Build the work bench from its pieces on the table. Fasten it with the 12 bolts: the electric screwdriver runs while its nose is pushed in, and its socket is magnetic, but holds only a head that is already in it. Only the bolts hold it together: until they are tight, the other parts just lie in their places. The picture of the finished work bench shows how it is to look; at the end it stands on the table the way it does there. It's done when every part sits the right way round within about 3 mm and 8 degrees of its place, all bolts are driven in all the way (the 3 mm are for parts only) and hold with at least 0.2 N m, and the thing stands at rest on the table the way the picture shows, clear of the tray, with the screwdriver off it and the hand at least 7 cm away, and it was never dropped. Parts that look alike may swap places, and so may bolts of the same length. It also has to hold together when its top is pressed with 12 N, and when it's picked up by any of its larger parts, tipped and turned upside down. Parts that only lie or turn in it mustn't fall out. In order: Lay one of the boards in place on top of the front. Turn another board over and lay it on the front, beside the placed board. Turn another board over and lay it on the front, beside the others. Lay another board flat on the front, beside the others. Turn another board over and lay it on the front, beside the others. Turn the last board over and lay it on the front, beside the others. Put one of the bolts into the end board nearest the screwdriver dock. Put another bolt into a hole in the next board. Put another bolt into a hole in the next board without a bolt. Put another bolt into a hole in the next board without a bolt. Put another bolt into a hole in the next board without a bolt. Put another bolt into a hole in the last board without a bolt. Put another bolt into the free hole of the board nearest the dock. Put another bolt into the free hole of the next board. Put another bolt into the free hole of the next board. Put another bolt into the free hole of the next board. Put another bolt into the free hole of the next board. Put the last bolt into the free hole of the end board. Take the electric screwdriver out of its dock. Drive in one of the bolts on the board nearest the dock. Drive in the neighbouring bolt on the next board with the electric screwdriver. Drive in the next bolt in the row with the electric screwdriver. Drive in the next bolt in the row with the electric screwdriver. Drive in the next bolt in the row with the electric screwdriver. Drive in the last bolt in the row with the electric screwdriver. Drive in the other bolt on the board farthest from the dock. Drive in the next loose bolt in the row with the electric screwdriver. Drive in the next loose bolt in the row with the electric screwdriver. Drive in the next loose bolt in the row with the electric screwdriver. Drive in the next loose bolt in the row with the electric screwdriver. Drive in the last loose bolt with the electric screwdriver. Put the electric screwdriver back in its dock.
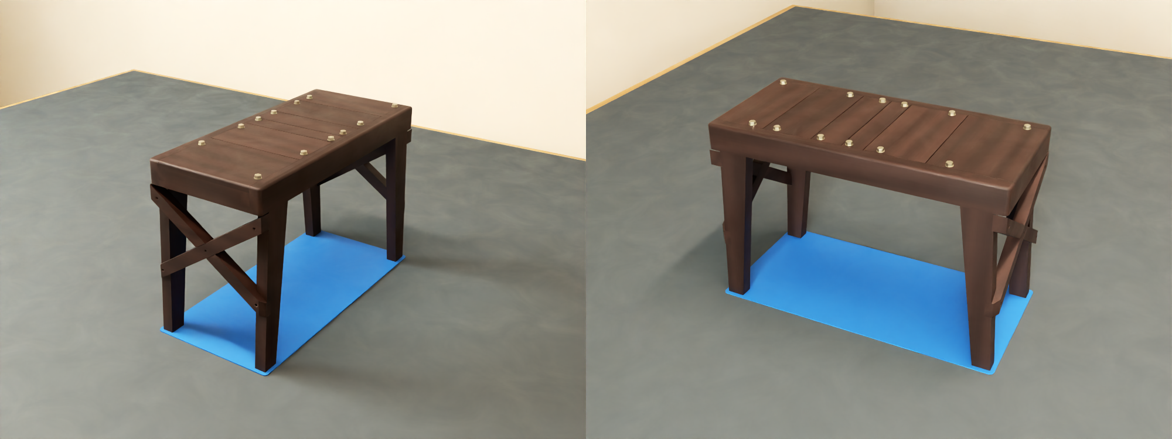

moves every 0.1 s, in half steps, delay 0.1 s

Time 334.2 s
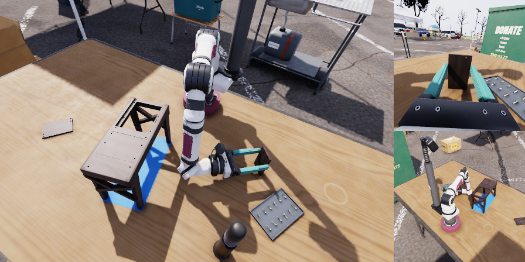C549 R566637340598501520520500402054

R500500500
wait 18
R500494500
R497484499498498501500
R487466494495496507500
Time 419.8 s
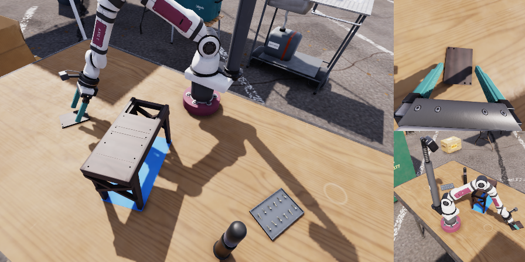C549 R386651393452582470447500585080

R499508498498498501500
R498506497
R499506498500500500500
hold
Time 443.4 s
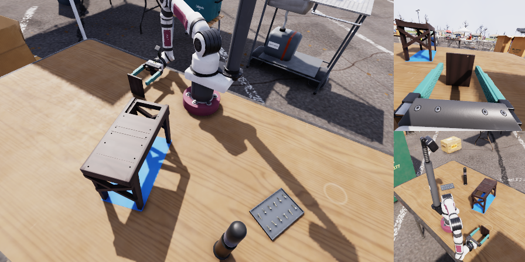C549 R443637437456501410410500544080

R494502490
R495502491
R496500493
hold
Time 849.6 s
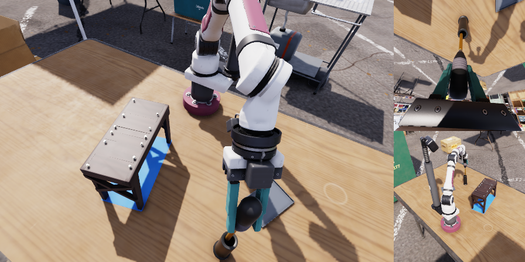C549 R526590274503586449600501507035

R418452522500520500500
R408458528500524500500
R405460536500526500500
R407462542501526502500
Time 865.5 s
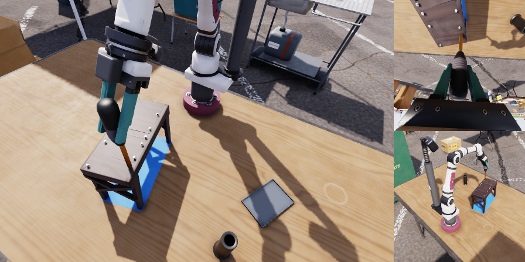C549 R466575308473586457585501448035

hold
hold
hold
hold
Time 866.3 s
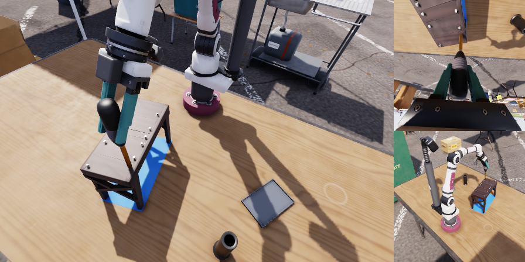C549 R466575308473586457585501448035

hold
hold
hold
hold
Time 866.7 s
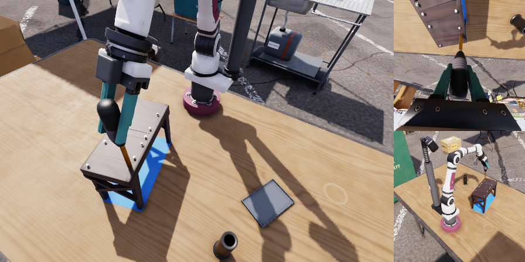C549 R466575308473586457585501448035

hold
hold
hold
hold
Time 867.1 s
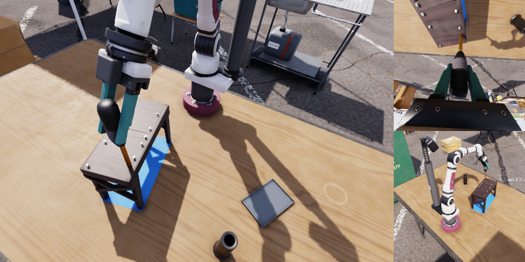C549 R466576308473586457585501448035

hold
hold
hold
hold
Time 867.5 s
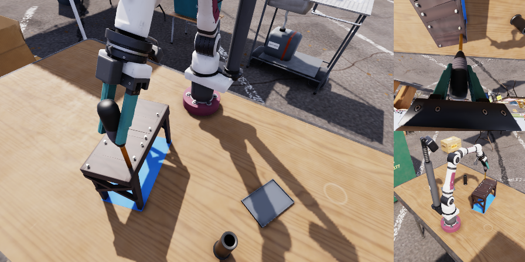C549 R466576308473586457585501448035

hold
hold
hold
hold
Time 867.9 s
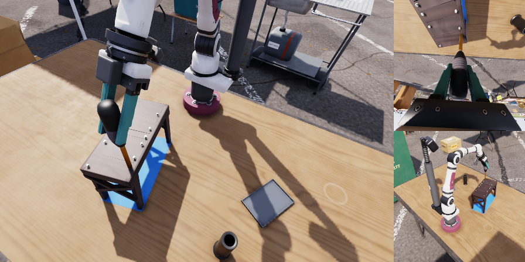C549 R466576308473586457585501448035

hold
hold
hold
hold
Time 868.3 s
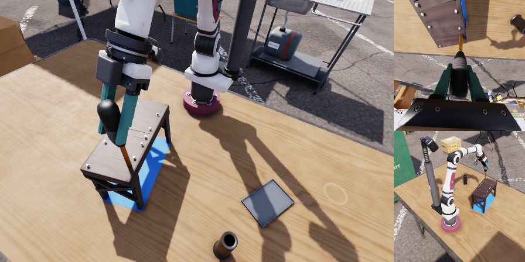C549 R466576308473586457585501448035

hold
hold
hold
hold
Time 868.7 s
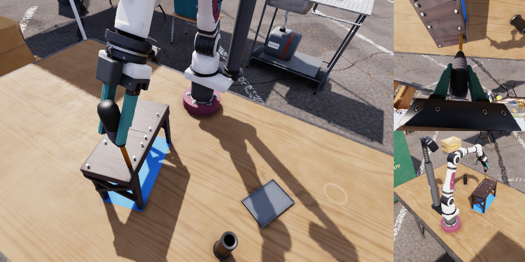C549 R466576308473586457585501448035

hold
R500510500
hold
R500510500500500500500
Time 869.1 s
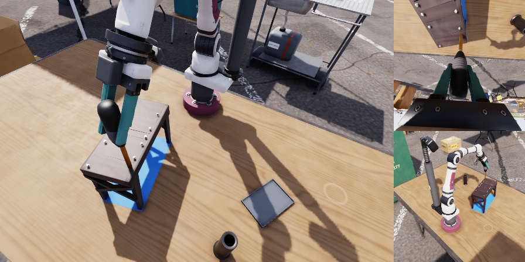C549 R466576308473586457585501448035

hold
R499510498
hold
hold
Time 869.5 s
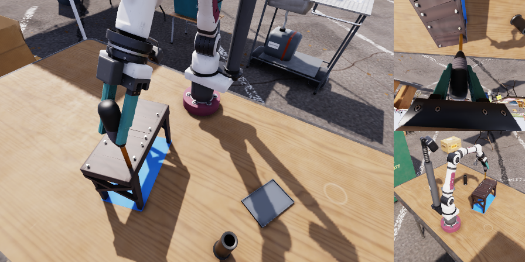C549 R466576308473586457585501448035

hold
R499512498
hold
hold
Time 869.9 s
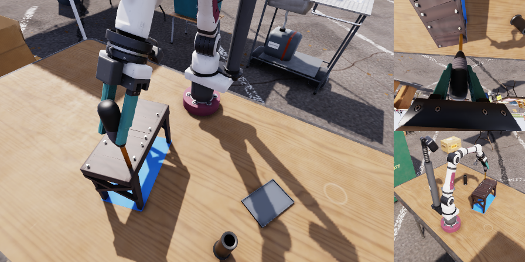C549 R466576308473586457585501448035

R502512499
hold
hold
hold
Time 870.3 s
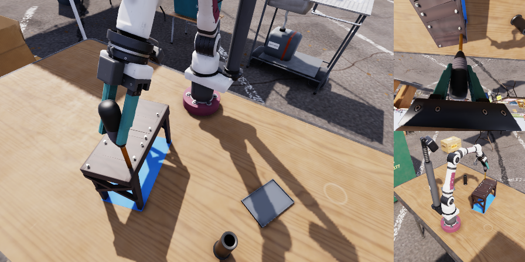C549 R466576308472586457585501448035

hold
R497514499
hold
hold
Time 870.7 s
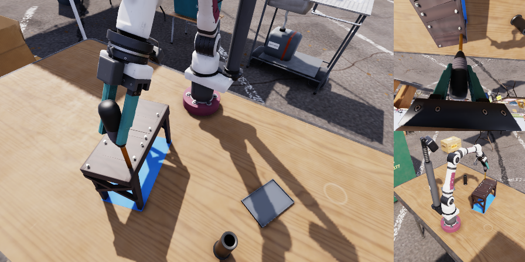C549 R466576308473586457585501448035

hold
hold
hold
hold
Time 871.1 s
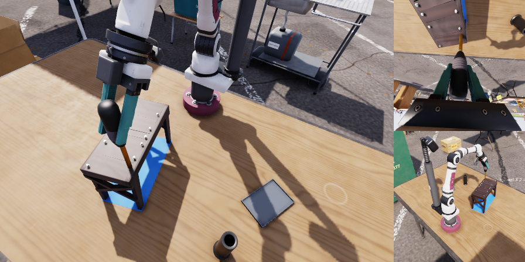C549 R466576308473586457585501448035

hold
hold
hold
hold
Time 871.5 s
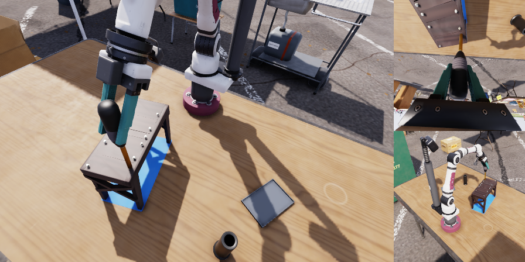C549 R466576308473586457585501448035

hold
hold
hold
R500512500
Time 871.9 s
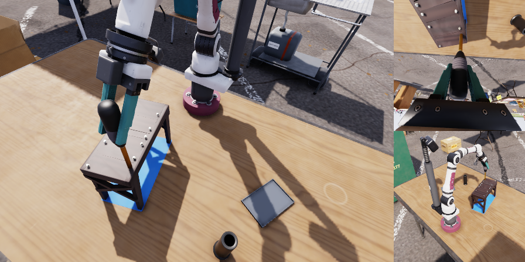C549 R466576308473586457585501448035

R500510500
R499506498
R499502498
R500498500
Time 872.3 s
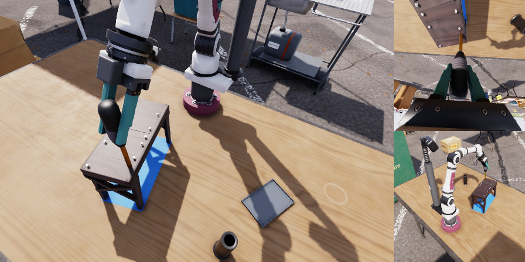C549 R466576308473586457585501448035

R498498501
R498498501
R499494498
R500488500
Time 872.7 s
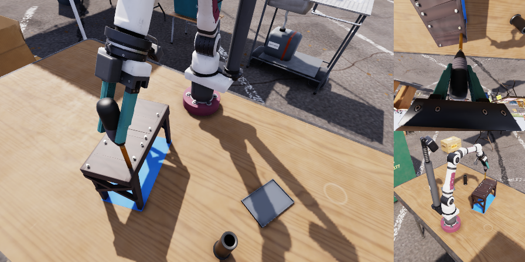C549 R466575308473586457585500448035

R503482510
R505482520
R506488527
R506494527
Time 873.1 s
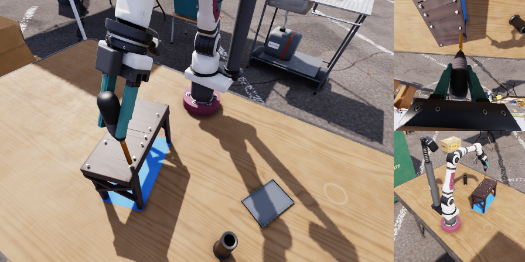C549 R466572311473586457585501448035

R504496519
hold
hold
hold
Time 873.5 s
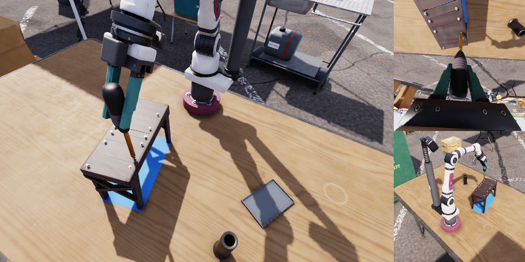C549 R467572314473586457585501448035

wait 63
R500500500
R501502502
R501506502
R501506502
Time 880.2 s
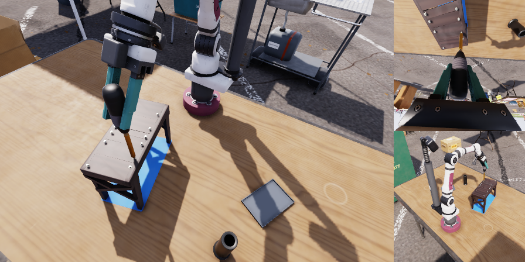C549 R467572314473586457585501448035

R500508500
R502508499498500501500
R503510501
R501510502
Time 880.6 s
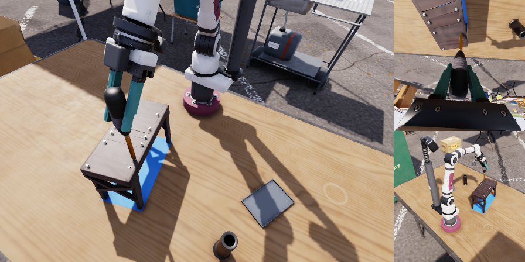C549 R467574314472586457585501448035

R498512501
R499512498
R499512498
hold
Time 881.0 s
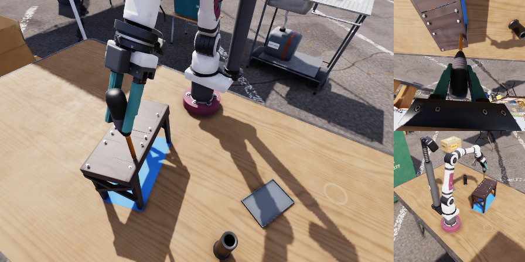C549 R467575314473586457585501448035

hold
hold
hold
R499510498
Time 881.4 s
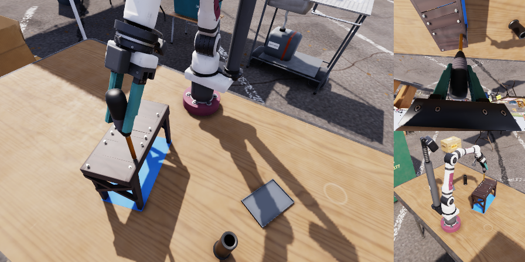C549 R467575314473586457585501448035

hold
R499510498
hold
hold
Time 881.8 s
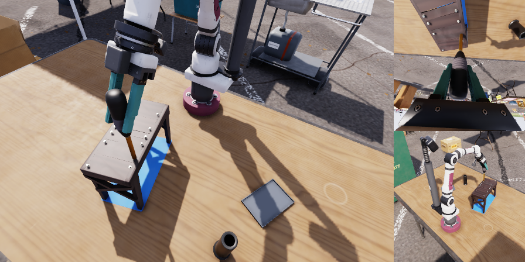C549 R467575314473586457585501448035

R499510498
hold
R499510498
hold
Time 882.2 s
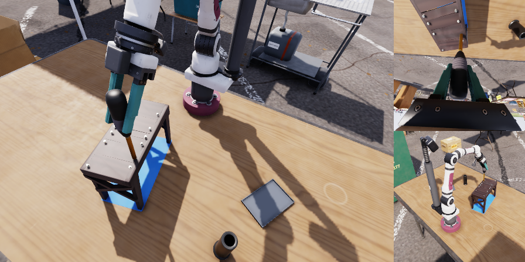C549 R467575314473586457585501448035

R499510498
hold
hold
hold
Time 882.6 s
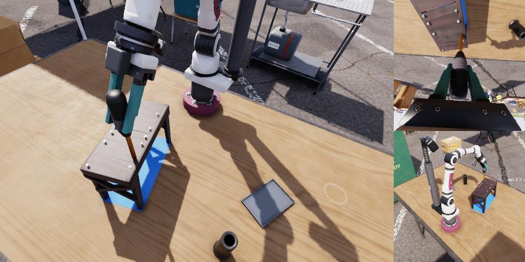C549 R467575314473586457585501448035

hold
hold
hold
hold
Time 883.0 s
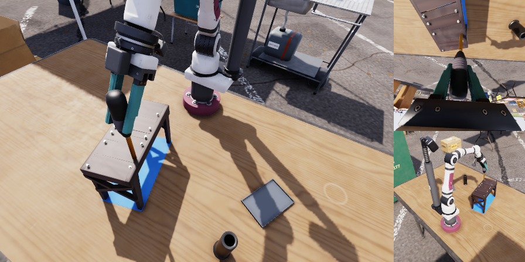C549 R467575314473586457585501448035

hold
hold
hold
R500508500
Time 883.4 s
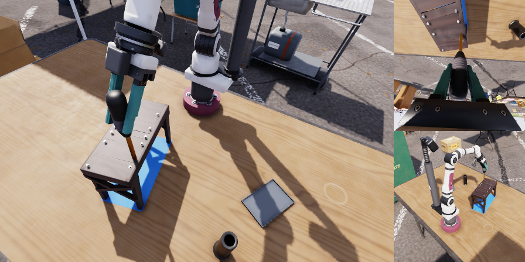C549 R467576314473586457585501448035

hold
hold
hold
hold
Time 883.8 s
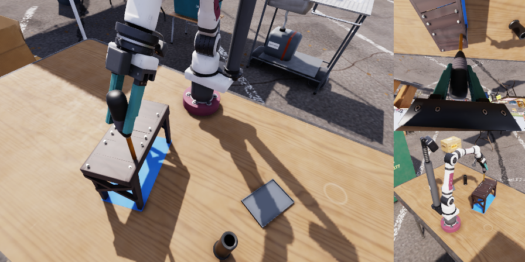C549 R467576314473586456585501448035

hold
hold
R500508500
hold
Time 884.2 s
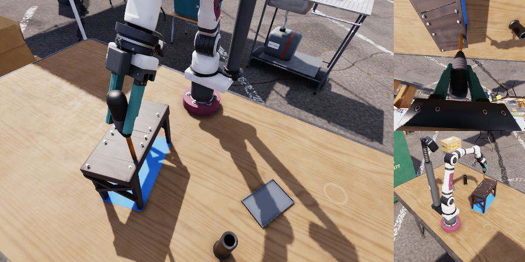C549 R467576314473586456585501448035

R499508498
hold
hold
R500508500
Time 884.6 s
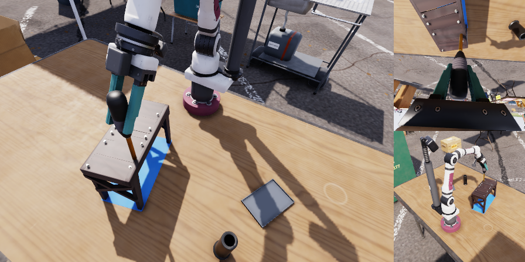C549 R467576314473586456586501449035

hold
hold
hold
R499510498
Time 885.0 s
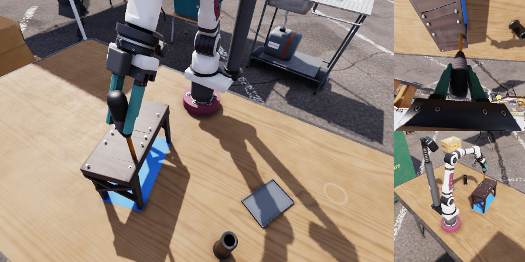C549 R467576314472586456585501448035

hold
hold
hold
hold
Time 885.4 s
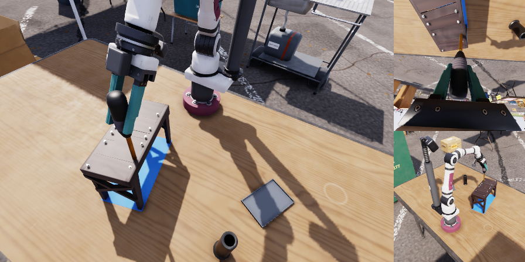C549 R467576314473586457585501448035

hold
hold
hold
hold
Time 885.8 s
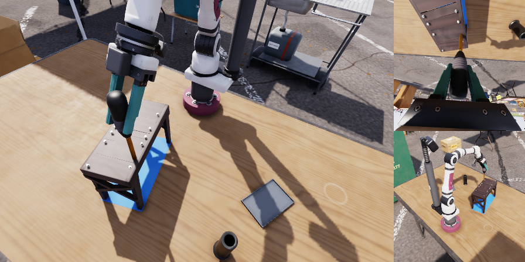C549 R467576314473586457585501448035

hold
hold
hold
hold
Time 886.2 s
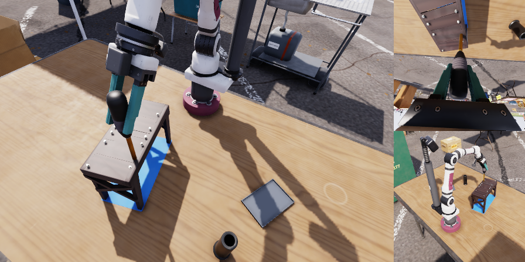C549 R467576314473586457585501448035

hold
hold
hold
hold
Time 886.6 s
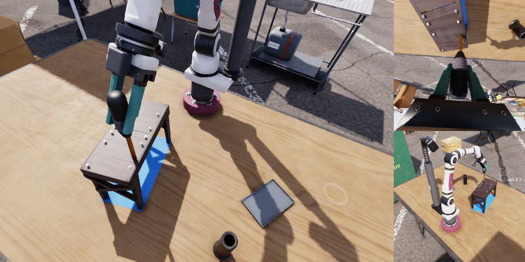C549 R467576314473586457585501448035

hold
hold
hold
hold
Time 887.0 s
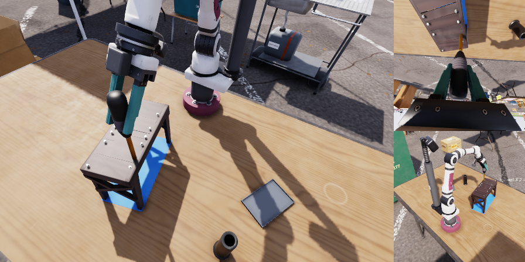C549 R467576314473586457585501448035

hold
hold
hold
hold
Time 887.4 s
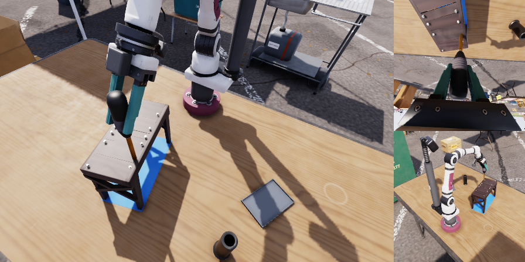C549 R467576314473586457585501448035

hold
hold
hold
hold
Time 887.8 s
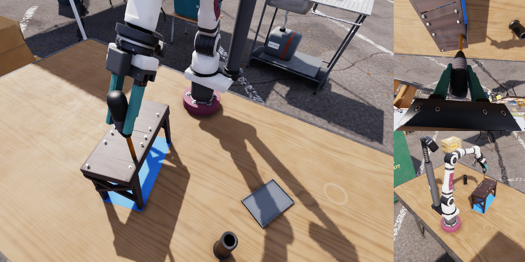C549 R467576314473586457585501448035

hold
hold
hold
hold
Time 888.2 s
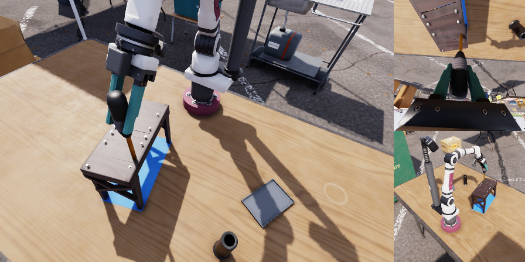C549 R467576314473586457585501448035

hold
hold
hold
hold
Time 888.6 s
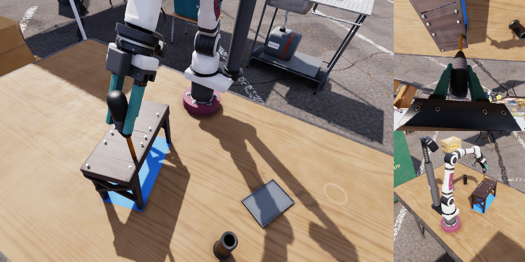C549 R467576314473586457585501448035

hold
hold
hold
hold
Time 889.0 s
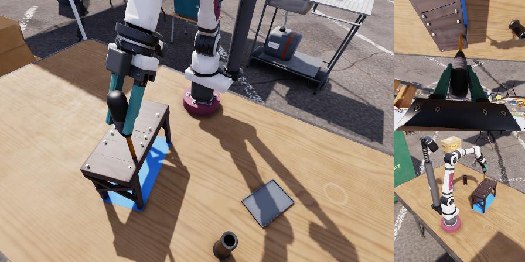C549 R467576314473586457585501448035

hold
hold
hold
hold
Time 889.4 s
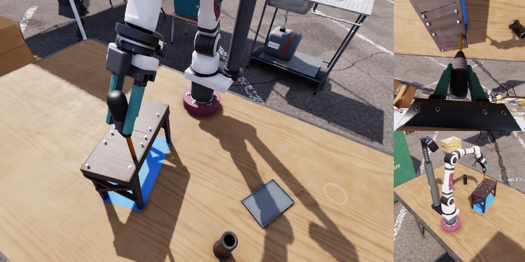C549 R467576314473586457585501448035

hold
hold
hold
hold
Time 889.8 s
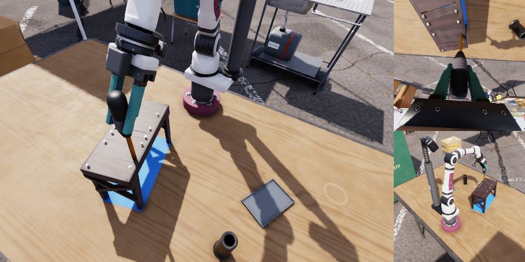C549 R467576314473586457585501448035

hold
hold
hold
hold
